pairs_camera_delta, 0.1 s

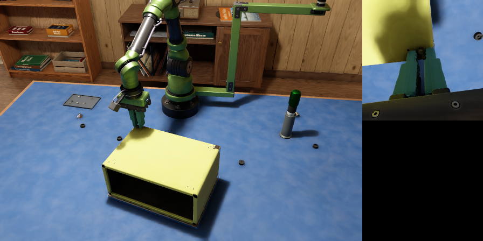R -146 6 1061, 6 75 66, -94 -18 30, 12. Camera 814, -1 -79 -61

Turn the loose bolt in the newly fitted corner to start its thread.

position x=-5 y=-1 z=+0 rotation rx=-0.4 ry=-19.9 rz=-14.9
